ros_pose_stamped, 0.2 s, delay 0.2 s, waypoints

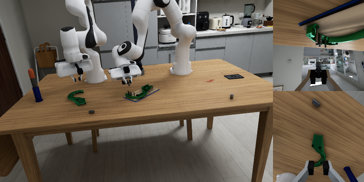R 503 -401 170, 0 0 -100, 46 -89 0, 18. L 453 -103 105, 79 21 -58, -27 96 -2, 11. Camera 1608 -130 519, -92 6 -38, 9 99 -7
right_pose: {position: {x: 0.5034, y: -0.4008, z: 0.1696}, orientation: {x: 0.971, y: 0.238, z: 0.001, w: 0.000}}
right_gripper: {position: 0.0179}
left_pose: {position: {x: 0.4526, y: -0.1034, z: 0.1049}, orientation: {x: -0.124, y: 0.880, z: 0.053, w: 0.456}}
left_gripper: {position: 0.0108}

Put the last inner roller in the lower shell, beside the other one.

right_pose: {position: {x: 0.5039, y: -0.4003, z: 0.1705}, orientation: {x: 0.972, y: 0.236, z: 0.003, w: -0.002}}
left_pose: {position: {x: 0.4502, y: -0.1072, z: 0.0789}, orientation: {x: -0.112, y: 0.875, z: 0.048, w: 0.469}}
left_gripper: {position: 0.0000}
